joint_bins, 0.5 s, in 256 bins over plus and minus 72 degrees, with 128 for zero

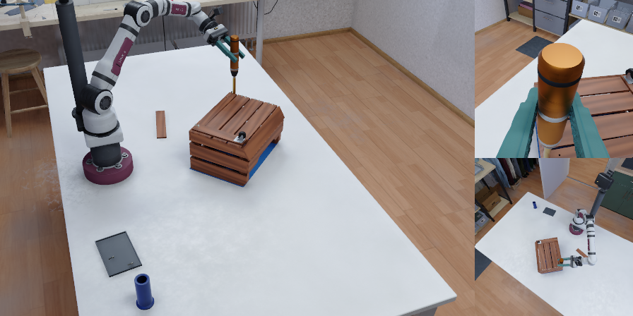R joints -34 39 72 -95 102 -101, 507 81 319, 43 -77 -46, -87 -49 0, 31. Camera -82 -1475 1144, 28 74 -61, 94 -35 2

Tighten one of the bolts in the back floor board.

128 128 128 128 128 128 4
